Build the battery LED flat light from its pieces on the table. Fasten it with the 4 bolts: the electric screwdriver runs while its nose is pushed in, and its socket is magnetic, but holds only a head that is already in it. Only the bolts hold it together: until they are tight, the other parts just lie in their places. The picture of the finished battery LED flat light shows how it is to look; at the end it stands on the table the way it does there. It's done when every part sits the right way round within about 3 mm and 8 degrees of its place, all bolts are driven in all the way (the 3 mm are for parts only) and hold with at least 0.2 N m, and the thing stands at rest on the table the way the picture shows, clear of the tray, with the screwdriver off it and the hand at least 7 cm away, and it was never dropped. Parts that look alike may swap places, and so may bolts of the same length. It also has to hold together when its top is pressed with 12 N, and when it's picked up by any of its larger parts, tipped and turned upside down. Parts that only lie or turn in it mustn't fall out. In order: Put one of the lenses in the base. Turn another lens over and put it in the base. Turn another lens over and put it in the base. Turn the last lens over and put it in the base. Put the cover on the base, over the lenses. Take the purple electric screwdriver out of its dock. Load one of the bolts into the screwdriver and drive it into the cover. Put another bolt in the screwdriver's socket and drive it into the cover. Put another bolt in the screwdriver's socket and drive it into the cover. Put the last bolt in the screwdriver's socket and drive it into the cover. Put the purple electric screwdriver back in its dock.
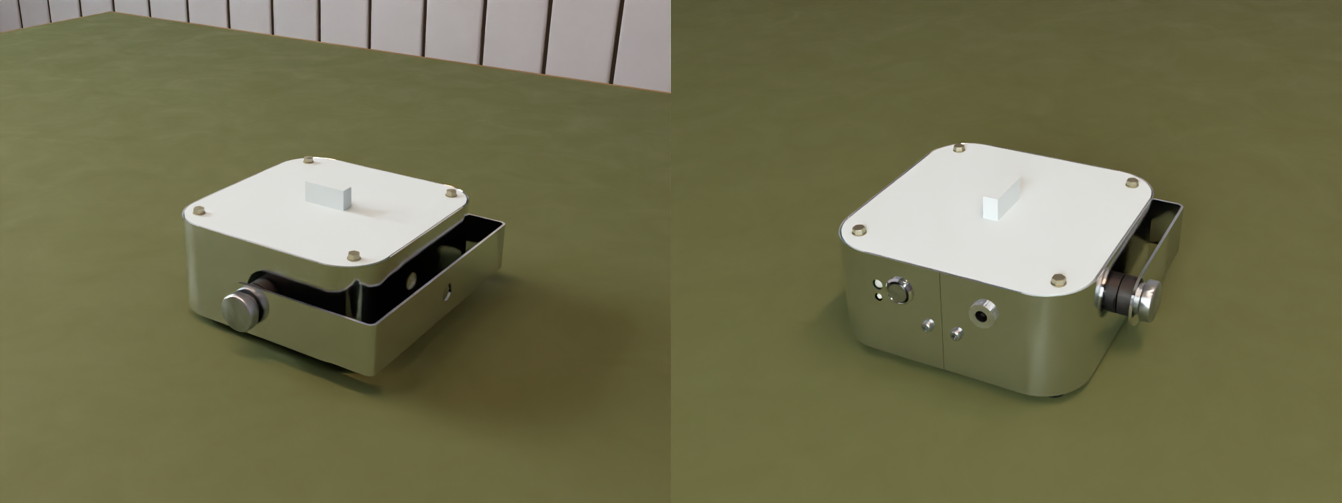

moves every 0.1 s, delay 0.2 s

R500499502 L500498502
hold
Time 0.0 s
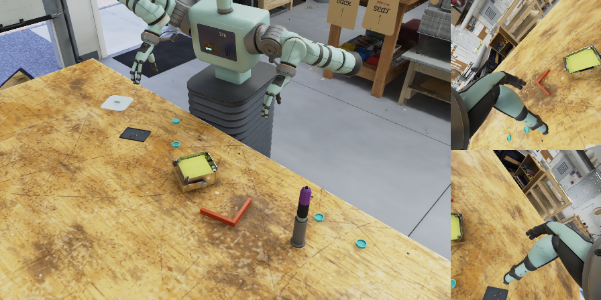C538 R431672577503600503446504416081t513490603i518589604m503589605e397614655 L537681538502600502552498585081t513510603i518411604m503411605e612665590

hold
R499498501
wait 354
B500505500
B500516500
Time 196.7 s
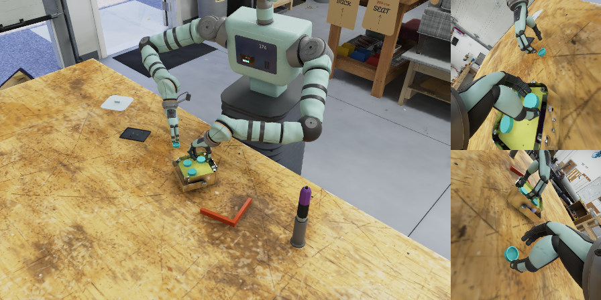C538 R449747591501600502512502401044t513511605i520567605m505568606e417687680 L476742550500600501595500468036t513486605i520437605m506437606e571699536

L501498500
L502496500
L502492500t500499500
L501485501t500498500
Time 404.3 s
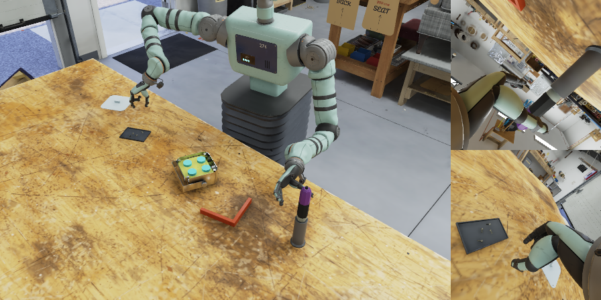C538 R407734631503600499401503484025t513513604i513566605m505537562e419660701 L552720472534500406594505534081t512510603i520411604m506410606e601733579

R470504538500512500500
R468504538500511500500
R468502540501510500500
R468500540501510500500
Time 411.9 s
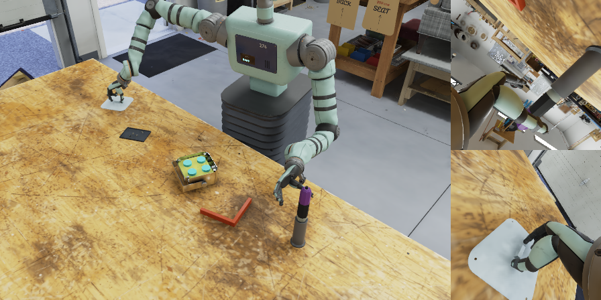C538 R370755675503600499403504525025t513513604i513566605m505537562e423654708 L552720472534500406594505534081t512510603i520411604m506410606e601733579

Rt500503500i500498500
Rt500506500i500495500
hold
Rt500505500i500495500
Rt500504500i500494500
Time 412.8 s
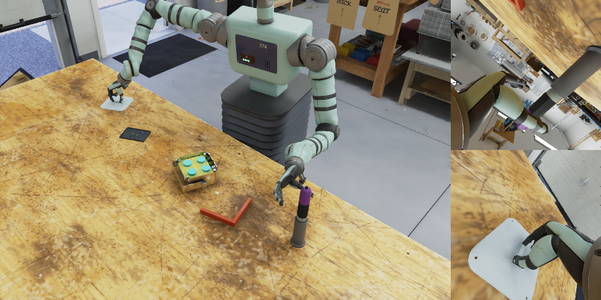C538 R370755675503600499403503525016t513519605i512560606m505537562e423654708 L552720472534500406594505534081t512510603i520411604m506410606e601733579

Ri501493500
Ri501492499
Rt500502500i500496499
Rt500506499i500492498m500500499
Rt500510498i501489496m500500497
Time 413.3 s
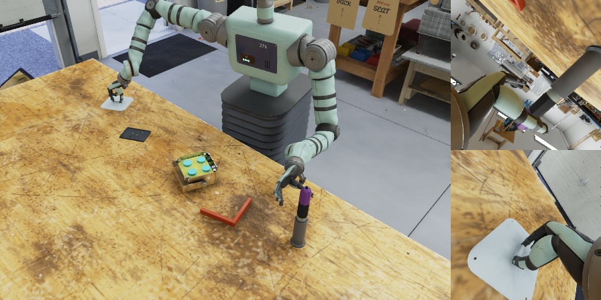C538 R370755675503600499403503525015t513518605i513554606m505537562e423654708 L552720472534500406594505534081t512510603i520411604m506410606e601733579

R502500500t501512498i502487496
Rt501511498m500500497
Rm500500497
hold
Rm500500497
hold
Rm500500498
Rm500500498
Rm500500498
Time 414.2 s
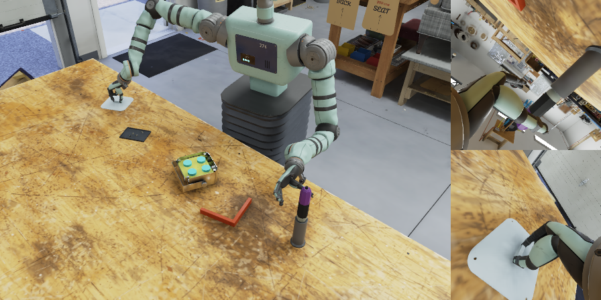C538 R370755675503600499403503525013t513519604i513553606m505537556e423654708 L552720472534500406594505534081t512510603i520411604m506410606e601733579

Rm500500498
Rm500501498
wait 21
Rt500511497
hold
hold
Ri502488496
hold
hold
hold
hold
hold
R502498500
R502497500
R501493500
R501488500
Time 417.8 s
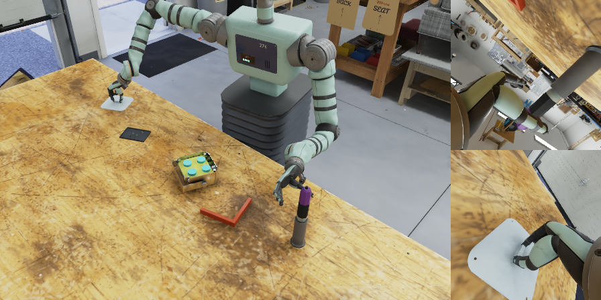C538 R370755675503600499403503525013t512520604i513553605m505538552e423654708 L552720472534500406594505534081t512510603i520411604m506410606e601733579

R502486500
R502486500
R501488501
R501491501
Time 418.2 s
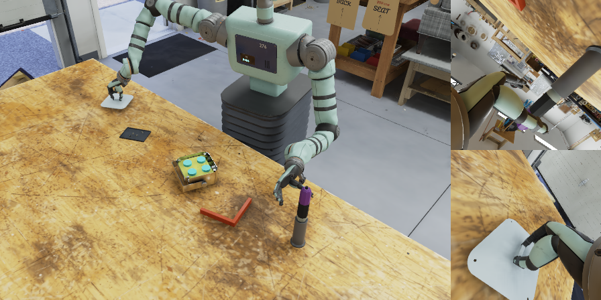C538 R371752675503600498403504525013t512519604i513553605m505538552e423650707 L551720472534500406594505534081t512510603i520411604m506410606e601733579

hold
R501497500t501511498
hold
hold
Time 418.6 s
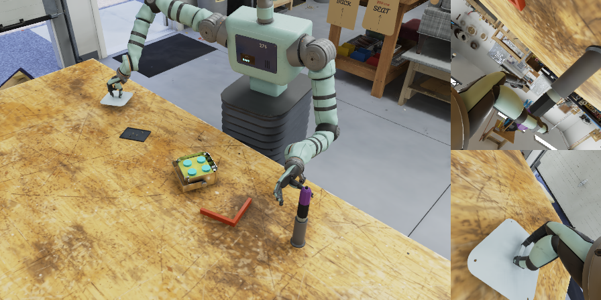C538 R371749675503600499403504525013t512519604i513553605m505538552e424647707 L552720472534500406594505534081t512510603i520411604m506410606e601733579

hold
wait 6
Rt502511498i502489497
hold
hold
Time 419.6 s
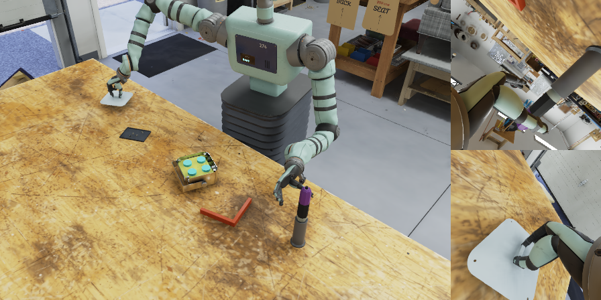C538 R370749675503600499403504525013t512519604i513553605m505538552e424647707 L551720472534500406594505534081t512510603i520411604m506410606e601733579

hold
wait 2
R501496501
R501490500
R502483498
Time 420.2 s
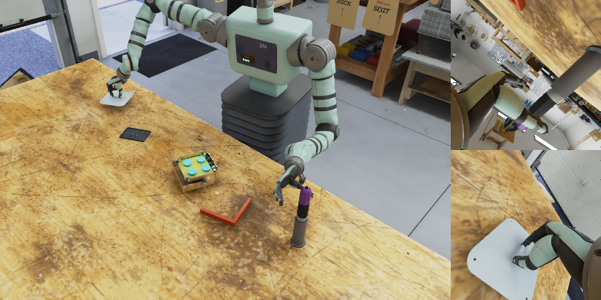C538 R370749675503600499403504525013t513519604i513553606m505538552e424647707 L551720472534500406594505534081t512510603i520411604m506410606e601733579

R505480488500499500500
R510481476500498500500
R514483468500497500500
R516485464499497500500
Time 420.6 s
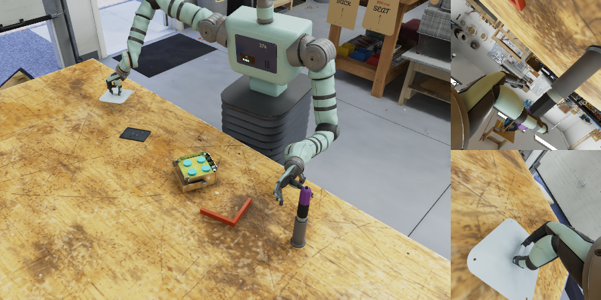C538 R371743672503600498403503524013t513519604i513553606m505538552e424642705 L551720472534500406594505534081t512510603i520411604m506410606e601733579

R516487464499497500500
R515489465500497500500
R514489465500497500500
R514489465500496500500
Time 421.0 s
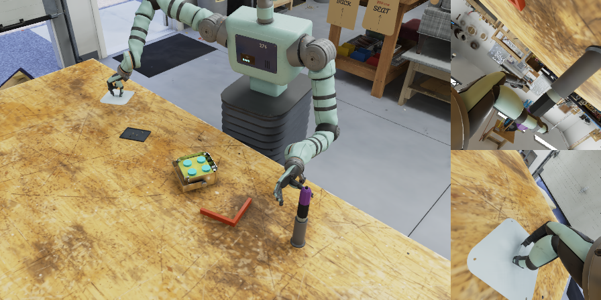C538 R377737657503600498402503520013t513519604i513553606m505538552e424644705 L551720472534500406594505534081t512510603i520411604m506410606e601733579

R517490466500496500500
R519491467499496500500e492521490
R518492466499496500500 Le496501501
R517493465499496500500
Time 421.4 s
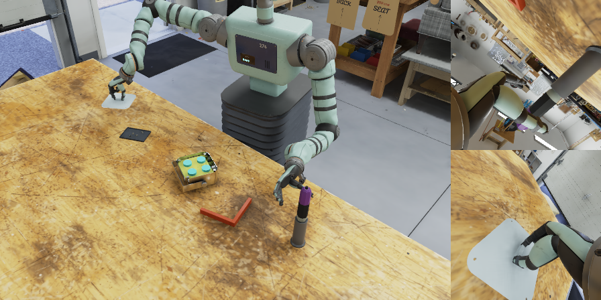C538 R383733642503600499401503515013t513519604i513553606m505538552e421653703 L551720472534500406594505534081t512510603i520411604m506410606e601733579

R518495466500495500500
R519492466500495500500
R520492467499495500500
R521491466499495500500
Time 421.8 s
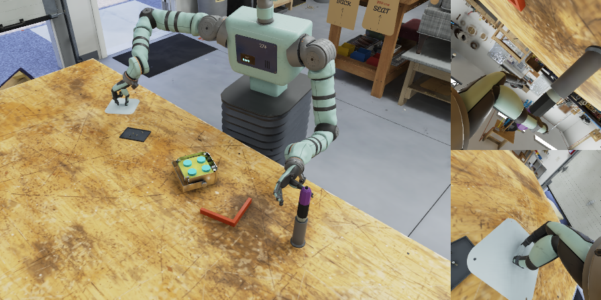C538 R390731626503600498400503508013t513519604i513553606m505538552e417663696 L551720472534500406594505534081t512510603i520411604m506410606e600734580

R522493465500495500500
R523496464500495500500
R525498464499495500500
R527499466499494500500
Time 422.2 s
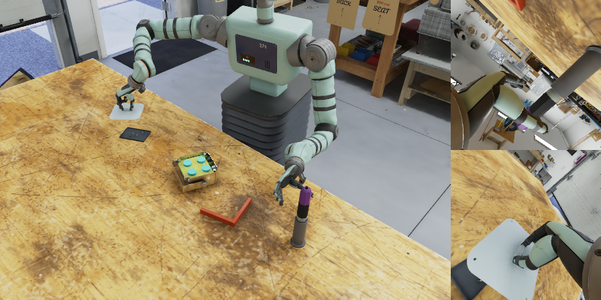C538 R399728611504600499400504501013t513519604i513553606m505538552e414672685 L552720472534500406594505534081t512510603i520411604m506410606e600733580

R528499467499494500500
R528499468499494500500
R529499468500495500500
R531498468500495500500
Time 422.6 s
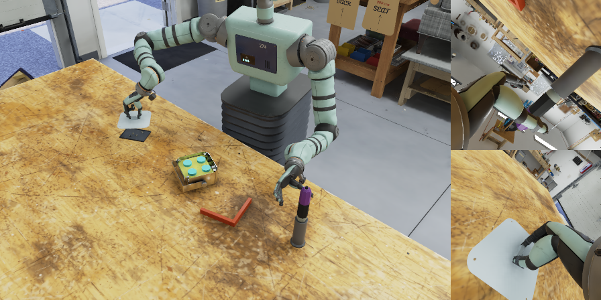C538 R409728595504600498400504493013t513519604i513553606m505538552e414680670 L552720472534500406594505534081t512510603i520411604m506410606e600733580

R534499468499494500500
R536501469499494500500
R535501470499495500500
R534501470499495500500
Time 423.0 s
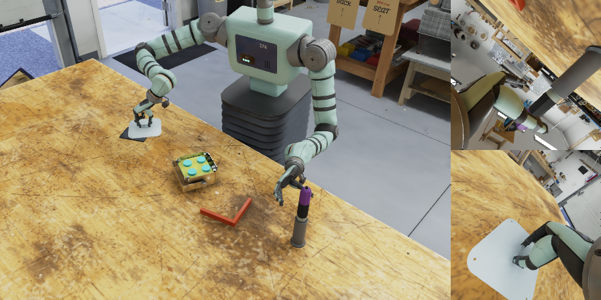C538 R423728580504600499401503484013t513519604i513553606m505538552e416685654 L552720472534500406594505534081t512510603i520411604m506410606e600733580

R534500472499494500500
R535499474499495500500e519508468
R536498476500495500500
R537498476500495500500
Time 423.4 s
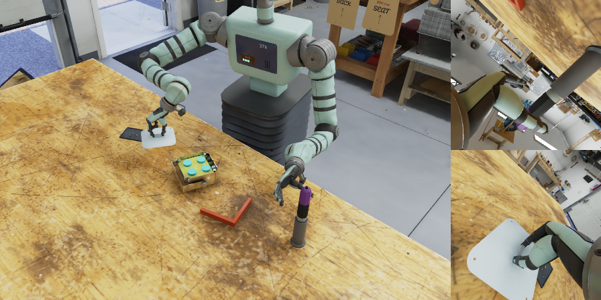C538 R437729566503600498403503476013t513519604i513553606m505538552e423688638 L552720471534500406594505534081t512510603i520411604m506410606e600733580

R536497476499496500500
R534496476499496500500
R535496477499496499500
R535496477499496499500
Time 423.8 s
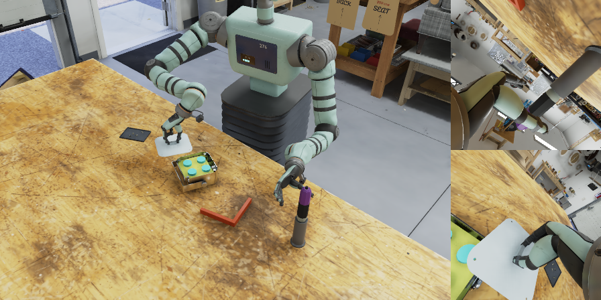C538 R453729555503600499405503470013t513519604i513553606m505538552e432689623 L552720471534500406594505534081t512510603i520411604m506410606e600734580

R534497479499497500500e529502477
R531500482499497500500
R520507488
R509514495
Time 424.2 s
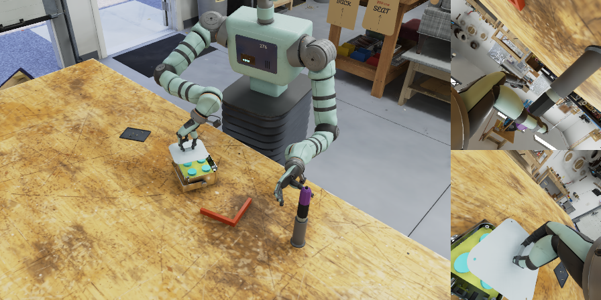C538 R468729544504600499406503465013t513519604i513553606m505538552e443688612 L552721471534500406594505534081t512510603i520411604m506410606e600733580

R502516499
R499513501
R499509501
R500506501
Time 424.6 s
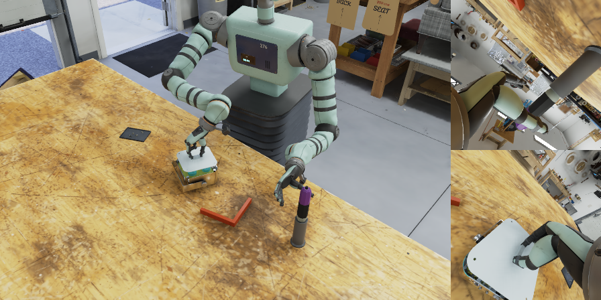C538 R473734540504600499407503463013t513519604i513553606m505538552e449691609 L552721471534500406594505534081t512510603i520411604m506410606e600733580

hold
hold
hold
hold
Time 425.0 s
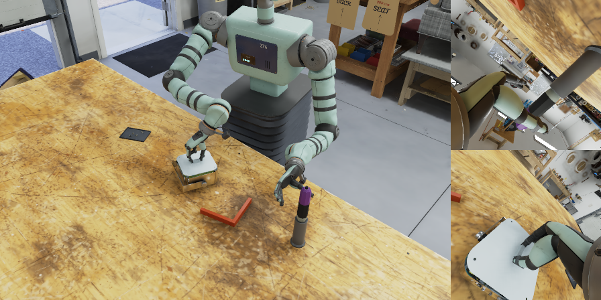C538 R473738540504600498407503463013t513519604i513553606m505538552e450693609 L552721471534500406594505534081t512510603i520411604m506410606e600733580

Rt501511497
hold
hold
hold
hold
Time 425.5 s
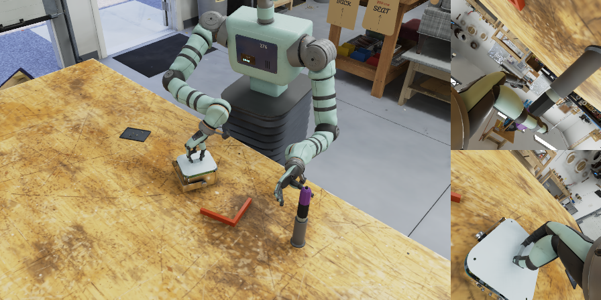C538 R473738540504600498407503463013t513520604i513553606m505538552e450693609 L552721471534500406594505534081t512510603i520411604m506410606e600733580

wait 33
R500499501500499501500
R501502500501498502500
R501505500
R500504501500499501500
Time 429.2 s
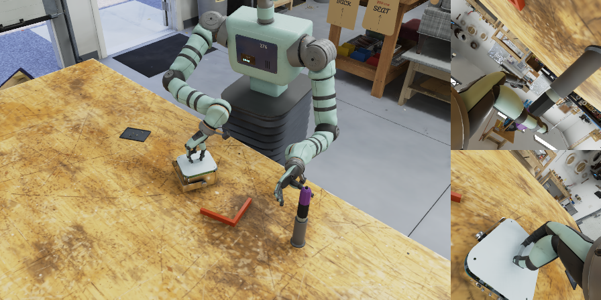C538 R473738539503600498407502462013t513520604i513553606m505538552e450693609 L552721471534500406594505534081t512510603i520411604m506410606e600733580

R500502501
R500501501
hold
R500500502i501490497
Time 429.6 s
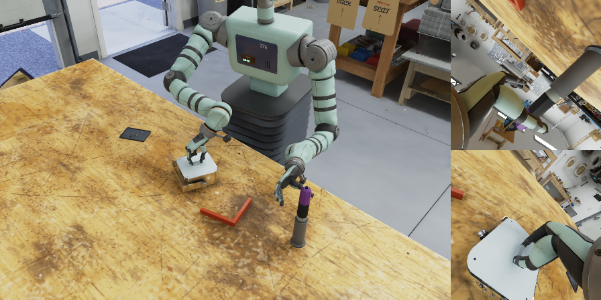C538 R473740539501600499408501461013t513520604i513553606m505538552e451693609 L552721471534500406594505534081t512510603i520411604m506410606e600733580

hold
R501500503
hold
R501499504t501510498i502490497
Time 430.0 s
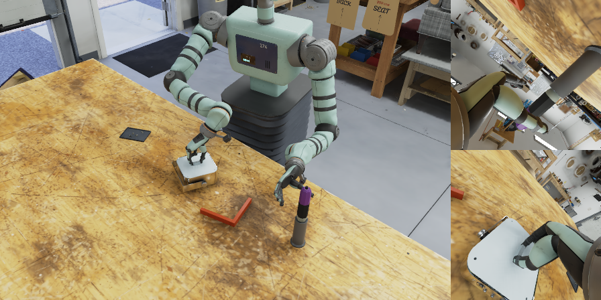C538 R473740539501600499408501461013t513520604i513553606m505538552e451693609 L552721471534500406594505534081t512510603i520411604m506410606e600733580

R501499504
R501499502t500509498
R501499501
R502499500
R501499500
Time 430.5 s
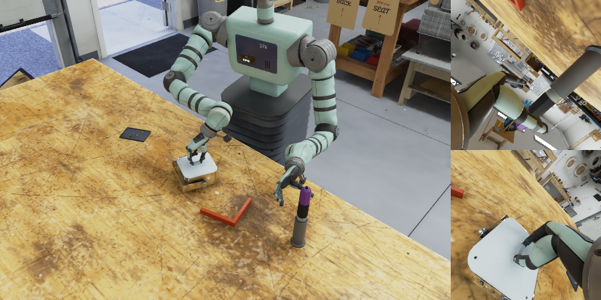C538 R474741540501600499408501461010t513522604i514552606m505538552e451694609 L552721471534500406594505534081t512510603i520411604m506410606e600733580

R500499501
R499499502
R498499502
hold
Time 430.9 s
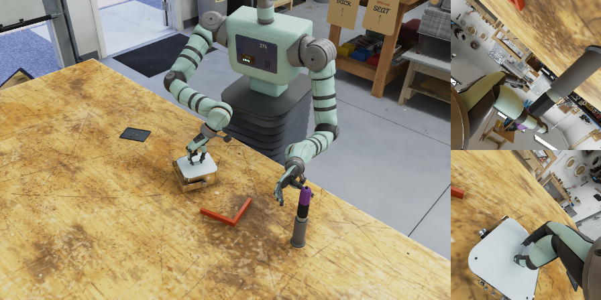C538 R474741540501600499408501461010t513522604i513552606m505538552e451694609 L552720471534500406594505534081t512510603i520411604m506410606e600733580

Rt501509498
R500499501i501489497
R501499501
R501499502i501490497
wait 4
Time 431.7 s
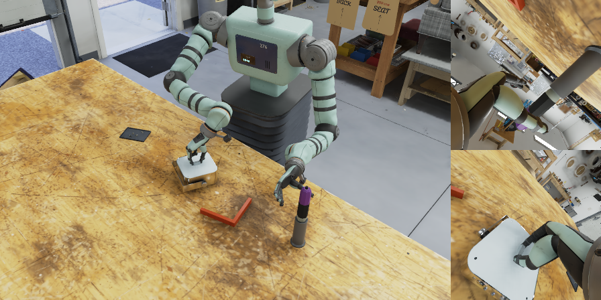C538 R474741540501600499408501461011t513522604i513552606m505538552e451694609 L552721471534500406594505534081t512510603i520411604m506410606e600733580

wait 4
R500497502
R500495502
R500494501
R500493501i502489496
hold
hold
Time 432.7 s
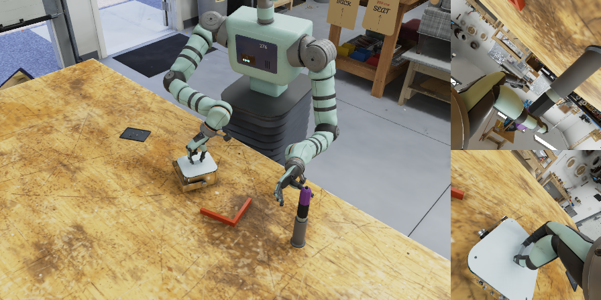C538 R474739540502600499408501461011t513522604i513552606m505538552e451693609 L552721471534500406594505534081t512510603i520411604m506410606e600733580

Ri501490497
hold
hold
hold
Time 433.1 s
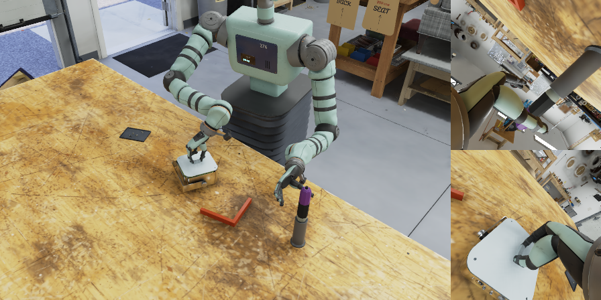C538 R474739540501600499408501461011t513521604i513552605m505538552e451693609 L552721471534500406594505534081t512510603i520411604m506410606e600733580

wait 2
R500500501
R500502501501501500500
R500503501t500510498
R500503502
hold
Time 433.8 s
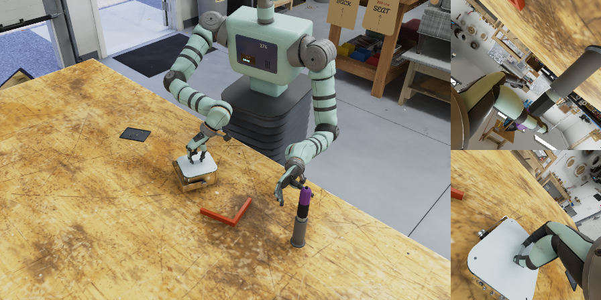C538 R474740540501600500408501461011t513521604i513552605m505538552e451693609 L552721471534500406594505534081t512510603i520411604m506410606e600733580

R500501502
R500501501
hold
R499501501
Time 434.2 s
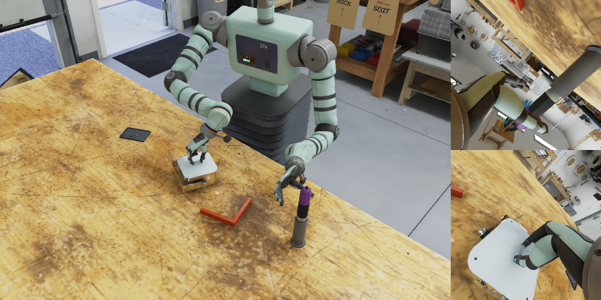C538 R474740540502600500408501462011t512522604i513552605m505538552e451694609 L552720472534500406594505534081t512510603i520411604m506410606e600733580

R498501502
R497501502
R496501503
hold
R500501503t501510498i502490497
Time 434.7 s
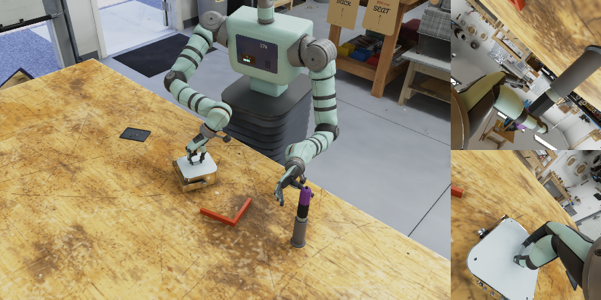C538 R473741540502600500408501462010t513522604i513550605m506538553e451694609 L552721471534500406594505534081t512510603i520411604m506410606e600733580

hold
R502502502t501510498i501490497
R503500499
R502499498i500497499
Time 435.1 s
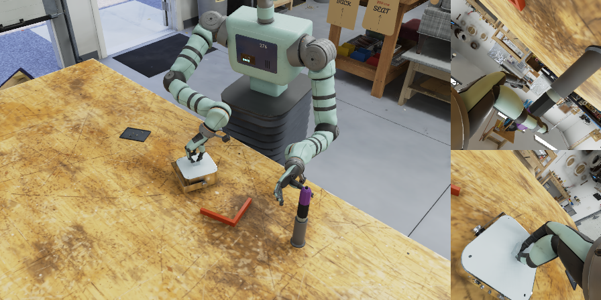C538 R473741541501600500408501462000t513530603i515542603m506538552e450694610 L552720472534500406594505534081t512510603i520411604m506410606e600733580

R500499497t501503499i501497499
R499499496t501504499
hold
R500499500i500498500
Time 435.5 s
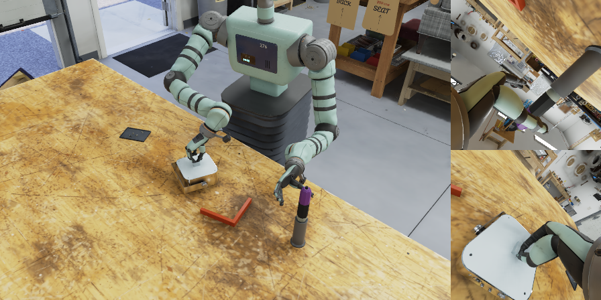C538 R473741540501600500408501462000t513531602i515538602m506538553e451694610 L552720472534500406594505534081t512510603i520411604m506410606e600733580

R501499502t502504499
Rt502504499i500497499
R499498500t502505499i500496499
R499498500
